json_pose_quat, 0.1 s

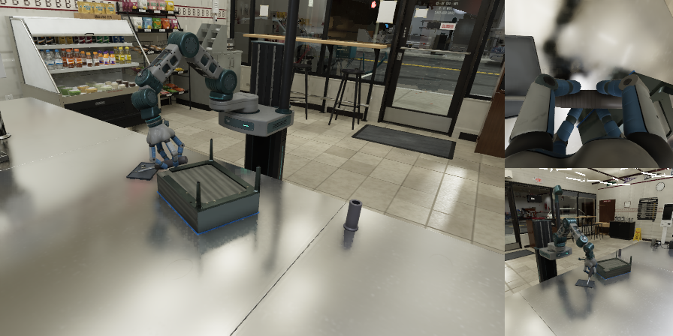R 606 44 824, -17 29 -94, 28 93 24, 44, tips 0 -32 155, 31 0 156, 0 31 156, -30 0 156. Base. Camera 1423 970 1358, -76 -50 -41, -57 82 5
{"arm": {"position": [0.606, 0.044, 0.824], "rotation": [0.105, -0.128, -0.977, -0.137], "gripper": 0.044, "thumb": [0.000, -0.032, 0.155], "index": [0.031, 0.000, 0.156], "middle": [0.000, 0.031, 0.156], "ring": [-0.030, 0.000, 0.156]}, "base": [0.000, 0.000, 0.000]}

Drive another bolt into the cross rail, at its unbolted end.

{"arm": {"position": [0.607, 0.044, 0.823], "rotation": [0.104, -0.128, -0.977, -0.136], "gripper": 0.030, "thumb": [0.000, -0.011, 0.146], "index": [-0.004, 0.002, 0.137], "middle": [0.001, -0.004, 0.137], "ring": [0.004, 0.002, 0.136]}}
